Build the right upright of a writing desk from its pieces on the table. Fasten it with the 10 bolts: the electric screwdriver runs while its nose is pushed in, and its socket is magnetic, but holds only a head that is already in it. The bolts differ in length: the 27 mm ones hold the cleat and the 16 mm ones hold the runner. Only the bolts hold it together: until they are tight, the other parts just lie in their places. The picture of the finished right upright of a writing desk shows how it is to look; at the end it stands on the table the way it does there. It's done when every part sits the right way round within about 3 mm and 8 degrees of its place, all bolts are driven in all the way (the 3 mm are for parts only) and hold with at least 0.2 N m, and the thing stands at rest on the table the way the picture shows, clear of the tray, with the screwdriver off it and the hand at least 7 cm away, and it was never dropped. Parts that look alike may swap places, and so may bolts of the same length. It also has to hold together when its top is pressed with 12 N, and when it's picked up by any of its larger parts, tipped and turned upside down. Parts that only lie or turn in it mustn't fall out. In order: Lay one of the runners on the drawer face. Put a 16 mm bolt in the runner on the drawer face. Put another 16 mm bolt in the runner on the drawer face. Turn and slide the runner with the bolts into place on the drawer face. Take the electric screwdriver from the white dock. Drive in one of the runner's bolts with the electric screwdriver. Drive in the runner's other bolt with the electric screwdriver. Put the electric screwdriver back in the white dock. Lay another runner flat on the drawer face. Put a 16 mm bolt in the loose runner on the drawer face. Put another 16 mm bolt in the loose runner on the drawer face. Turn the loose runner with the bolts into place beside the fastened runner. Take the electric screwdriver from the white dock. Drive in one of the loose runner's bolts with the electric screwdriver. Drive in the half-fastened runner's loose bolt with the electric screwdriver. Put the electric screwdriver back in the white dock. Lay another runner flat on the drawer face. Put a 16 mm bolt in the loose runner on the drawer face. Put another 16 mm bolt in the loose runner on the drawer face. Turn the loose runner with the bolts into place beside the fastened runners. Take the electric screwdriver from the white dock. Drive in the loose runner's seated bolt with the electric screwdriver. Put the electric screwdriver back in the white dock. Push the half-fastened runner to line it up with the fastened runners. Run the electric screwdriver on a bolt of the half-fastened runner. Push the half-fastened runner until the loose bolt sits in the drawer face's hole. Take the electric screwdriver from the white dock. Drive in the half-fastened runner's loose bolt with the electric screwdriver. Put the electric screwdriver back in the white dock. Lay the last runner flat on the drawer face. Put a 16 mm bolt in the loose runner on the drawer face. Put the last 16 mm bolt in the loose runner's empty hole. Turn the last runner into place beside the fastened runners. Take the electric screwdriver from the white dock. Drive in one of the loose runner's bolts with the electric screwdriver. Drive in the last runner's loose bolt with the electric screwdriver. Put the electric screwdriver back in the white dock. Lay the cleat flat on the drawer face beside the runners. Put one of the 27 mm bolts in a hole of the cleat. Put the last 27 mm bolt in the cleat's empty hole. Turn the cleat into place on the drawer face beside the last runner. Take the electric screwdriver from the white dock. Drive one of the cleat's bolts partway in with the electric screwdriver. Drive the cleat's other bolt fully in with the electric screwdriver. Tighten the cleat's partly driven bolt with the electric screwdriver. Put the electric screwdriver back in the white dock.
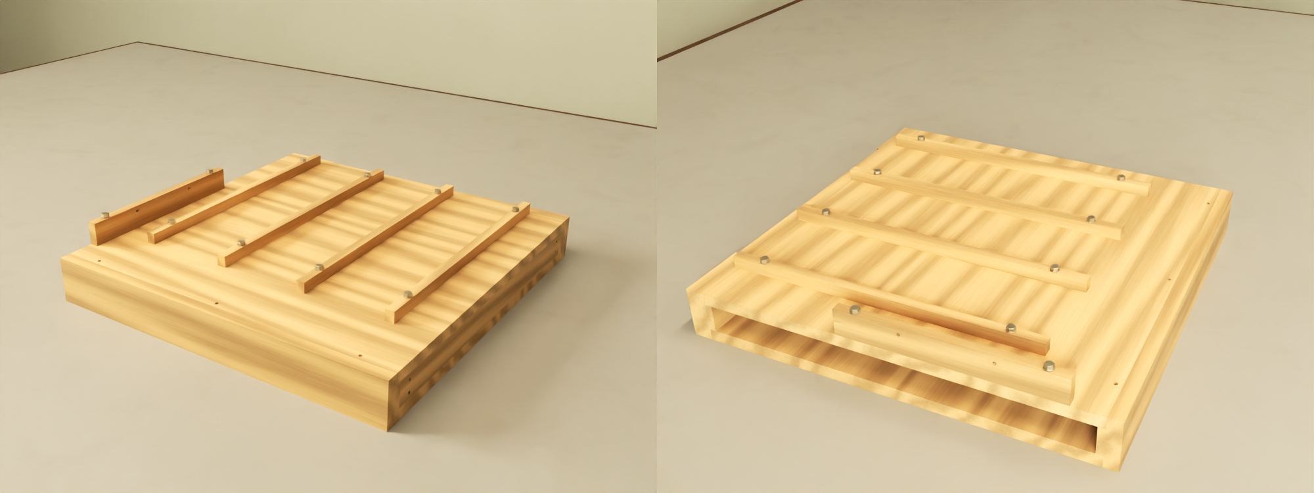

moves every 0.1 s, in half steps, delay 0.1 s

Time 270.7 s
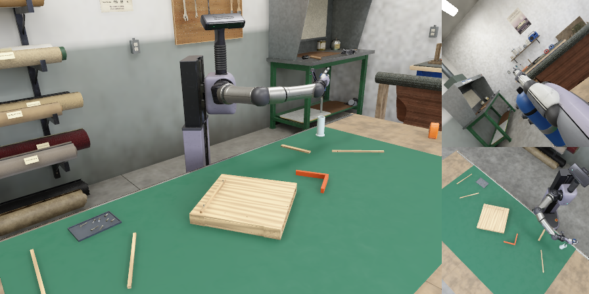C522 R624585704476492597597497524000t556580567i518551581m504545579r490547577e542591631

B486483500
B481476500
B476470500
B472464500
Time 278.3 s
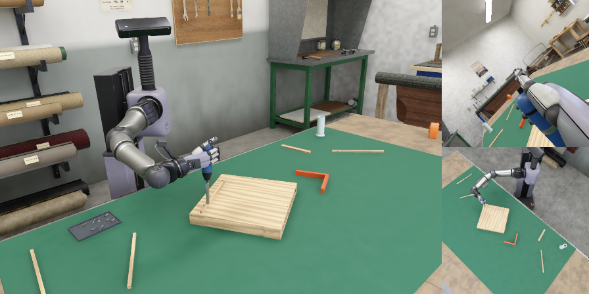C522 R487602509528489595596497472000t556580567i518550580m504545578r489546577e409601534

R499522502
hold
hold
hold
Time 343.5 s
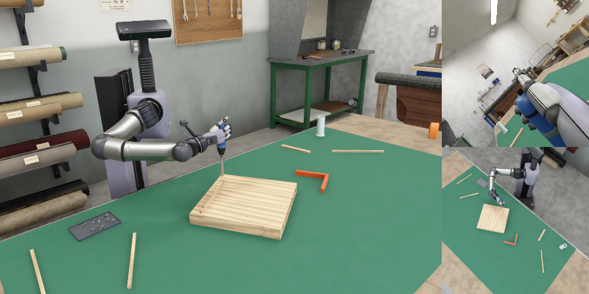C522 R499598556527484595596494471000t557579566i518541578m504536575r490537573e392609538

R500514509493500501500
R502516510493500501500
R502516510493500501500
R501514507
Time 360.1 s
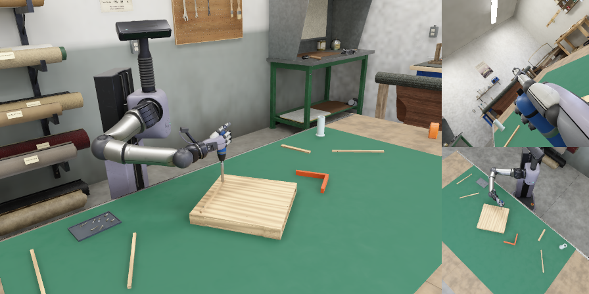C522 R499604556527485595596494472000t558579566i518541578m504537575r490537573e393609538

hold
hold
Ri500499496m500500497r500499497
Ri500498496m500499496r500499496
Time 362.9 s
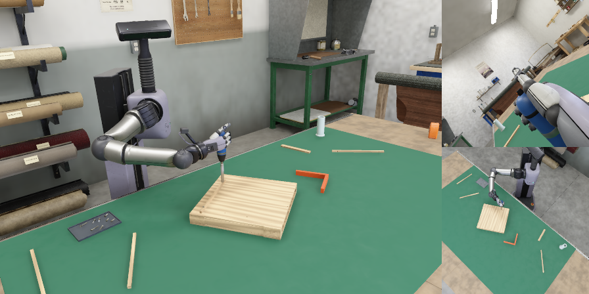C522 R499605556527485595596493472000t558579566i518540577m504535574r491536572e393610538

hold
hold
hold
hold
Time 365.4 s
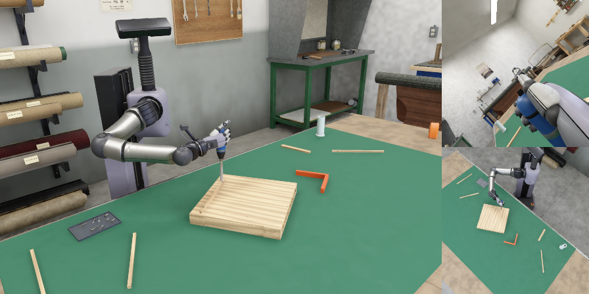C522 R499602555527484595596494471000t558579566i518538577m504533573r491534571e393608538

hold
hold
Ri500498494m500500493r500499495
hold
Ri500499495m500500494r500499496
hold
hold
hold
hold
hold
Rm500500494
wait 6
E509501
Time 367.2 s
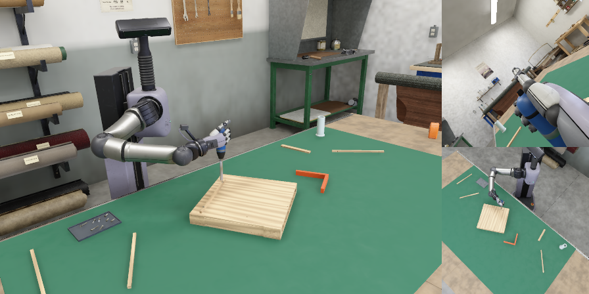C522 R499602555527484595596494471000t558579566i518538577m504533573r491534571e393608538

E532504
E564507
E598511
E623513
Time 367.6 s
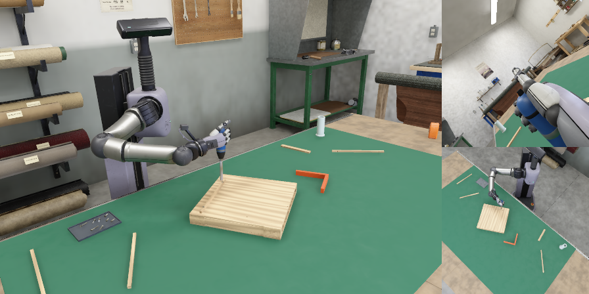C522 R499602555527484595596494471000t558579566i518538577m504533573r491534571e393608538

E636514
E635514
E620513
E591510
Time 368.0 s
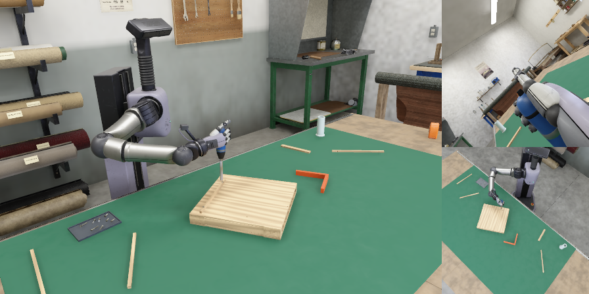C522 R499602555527484595596494471000t558579566i518538577m504533573r491534571e393608538

E555506
hold
hold
hold
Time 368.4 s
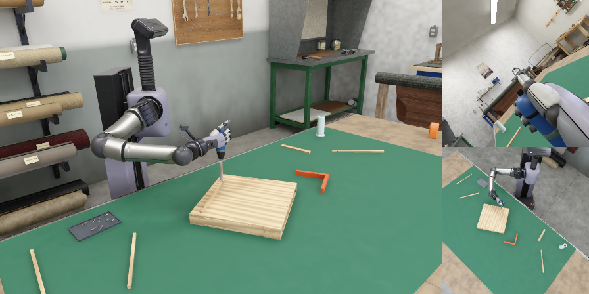C522 R499602555527484595596494471000t558579566i518538577m504533573r491534571e393608538

hold
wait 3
R500488502
R500474502
R500452502
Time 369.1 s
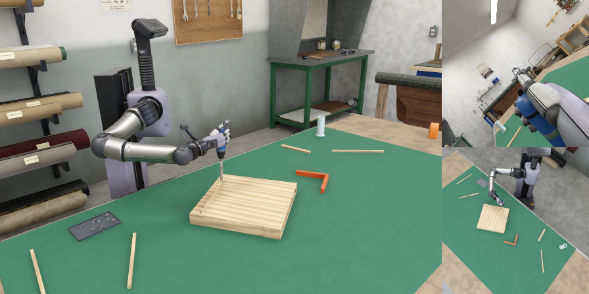C522 R499601555527484595596494471000t558579566i518538577m504533573r491534571e393608538

R500428502
R500420502
R500426502
R500444502
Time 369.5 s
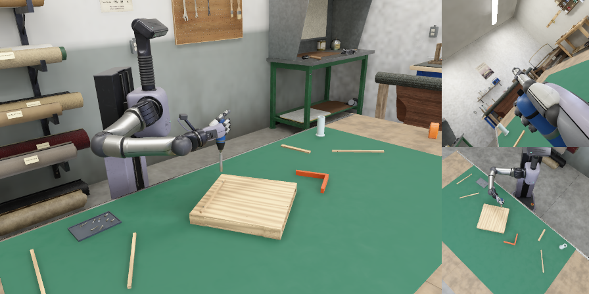C522 R499591555527485595596494471000t558579566i518538577m504533573r491534571e393606538

hold
hold
R500492502
hold
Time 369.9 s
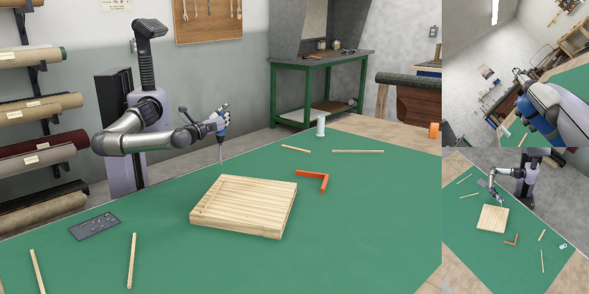C522 R499586555527485595596494471000t558579566i518538577m504533573r491534571e393605538

hold
hold
B501501500
B504505500
B509512500
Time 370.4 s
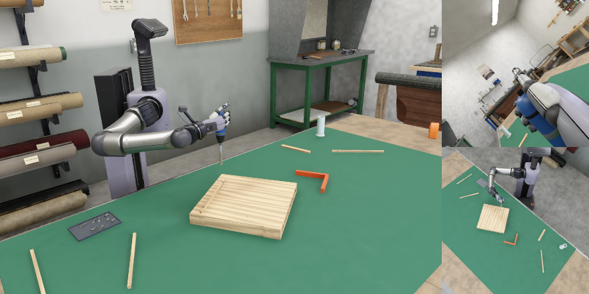C522 R499586555527484595596494471000t558579566i518538577m504533573r491534571e393605538

B515519500
B520525500
B525531500
B529537500
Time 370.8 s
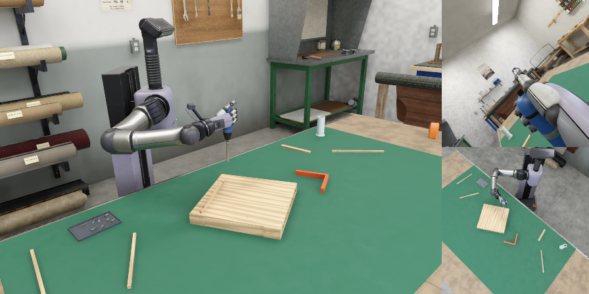C522 R507586563527484595596494471000t558579566i518538577m504533573r491534571e400605544

B533543500
B536547500
B539550501
B541552501
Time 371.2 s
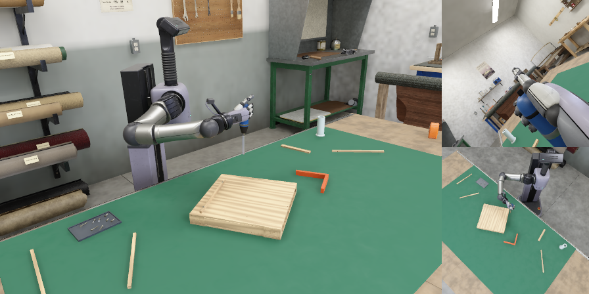C522 R524586581527484595596494471000t558579566i518538577m504533573r491534571e416605561

B543554500
B543555500
B543555500
B542554500
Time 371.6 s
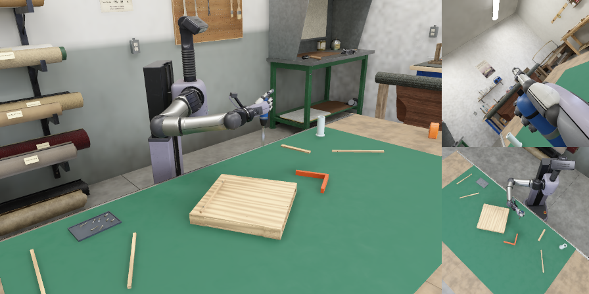C522 R546586602527484595596494472000t558579566i518538577m504533573r491534571e437605582

B541552500
B539550500
B536546500
B532542500
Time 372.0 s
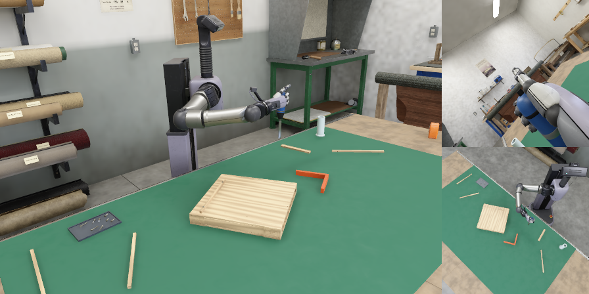C522 R566586622527484595596494472000t558579566i518538577m504533573r491534571e457605602

B528536500
B524531500
B520525501
B515518501
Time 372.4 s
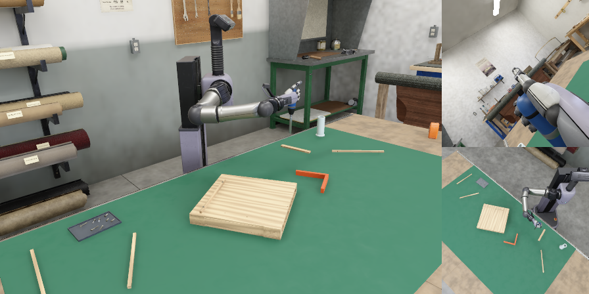C522 R579586636527484595596494472000t558579566i518538577m504533573r491534571e472605617

B509511500
hold
hold
hold
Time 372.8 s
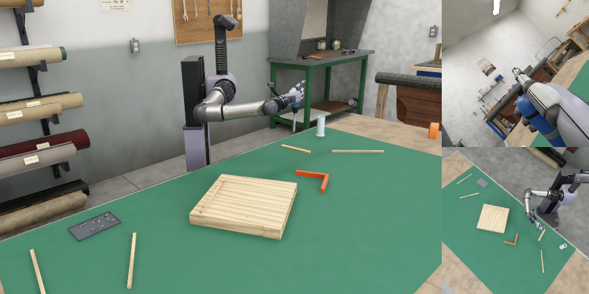C522 R583586640527484595596494472000t558579566i518538577m504533573r491534571e477605622

hold
hold
hold
hold
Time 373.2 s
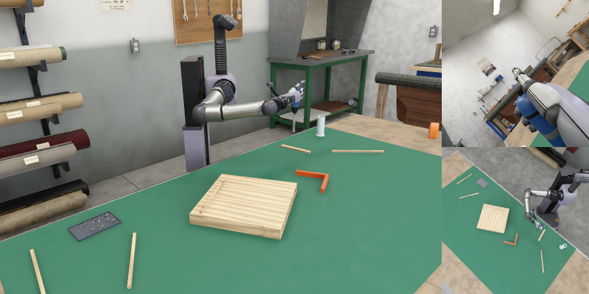C522 R583586639527484595596494472000t558579566i518538577m504533573r491534571e477605622

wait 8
R506498511498498500500
R518500528498494500500
R534500551500488500500
R553498581500482500500
R566498603500478500500
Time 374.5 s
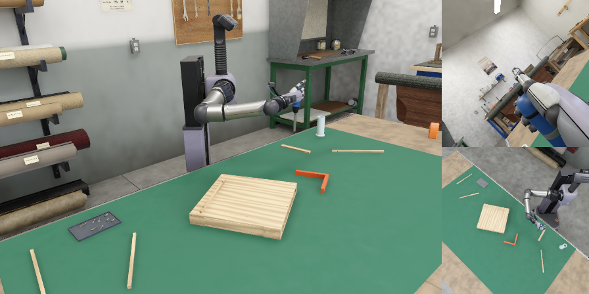C522 R585586642525484596596494474000t558579566i518538577m504533573r491534571e479605621

R574500614500476498500
R577500620500476498500
R577500620500476500500
R577500620500474500500
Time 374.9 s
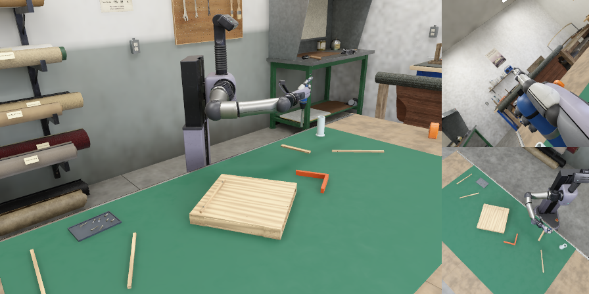C522 R595586659512483598599493487000t558579566i518538577m504533573r491534571e493601618

R577500618500474500500
R577500618500474500500
R579498617500474498500
R579496617500476498500
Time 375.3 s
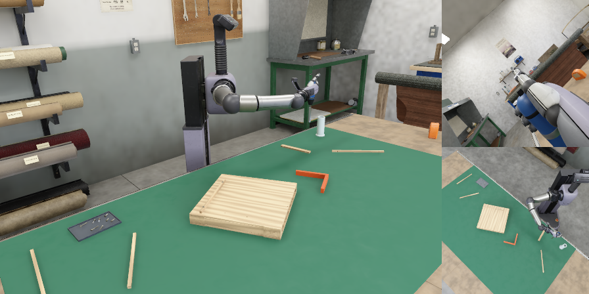C522 R607586677498483599600493501000t558579566i518538577m504533573r491534571e513594619

R579496619500476498500
R574496610500478500500
R561498596500480500500
R546496574500486500500
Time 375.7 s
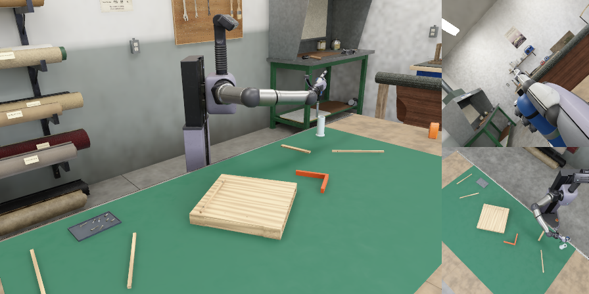C522 R620586695484483597599492515000t558579566i518538577m504533573r491534571e533590627

R531498554500490500500
R520496535500494498500
R509496521
hold
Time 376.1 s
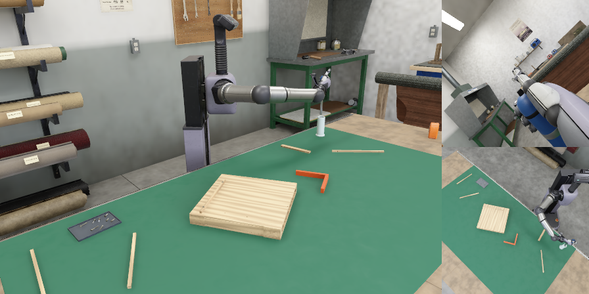C522 R626586704477482596597492522000t558579566i518538577m504533573r491534571e544590634

hold
hold
hold
hold
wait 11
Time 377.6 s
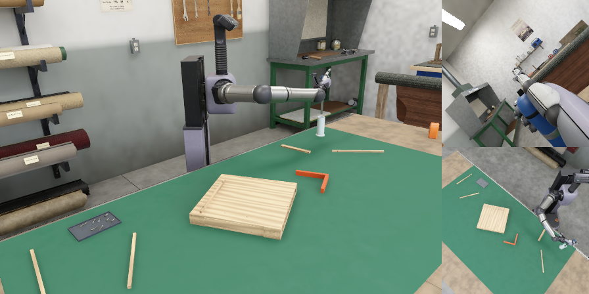C522 R626586705476482596597492522000t558579566i518538577m504533573r491534571e544590635

hold
R499506504
R499520506498498498500
R497538507
R497550507
R497560505
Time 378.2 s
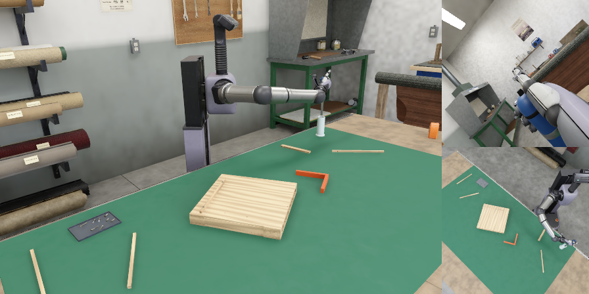C522 R627589706476483595597491523000t558579566i518538577m504533573r491534571e545591635

R497562505e506536501
R499566504
R501566504
R501564504
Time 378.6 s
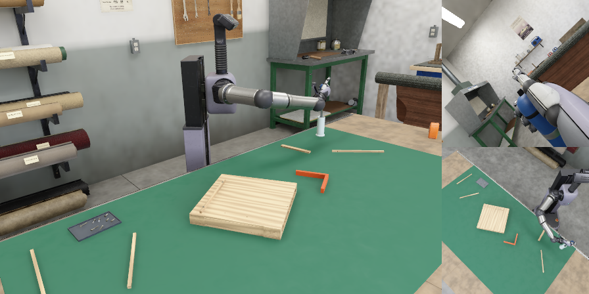C522 R626599706475483595597491523000t558579566i518538577m504533573r491534571e546596636

R501558504
R498546502498500500500
R498536502
R496522503
